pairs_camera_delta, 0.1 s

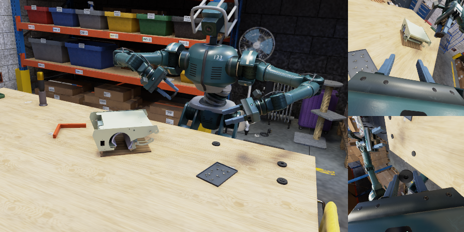R -7 -101 1274, 77 61 18, -64 73 26, 38. L 214 4 1167, -95 28 15, -4 -58 81, 58. Base. Camera 579, 6 -94 -35

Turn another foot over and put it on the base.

R: position x=-41 y=-17 z=+34 rotation rx=-0.4 ry=-7.9 rz=+16.4 grip=-38 | L: position x=+37 y=+39 z=-22 rotation rx=+6.8 ry=+1.2 rz=-14.4 | base forward=+0 left=+0 turn_left=+0.0
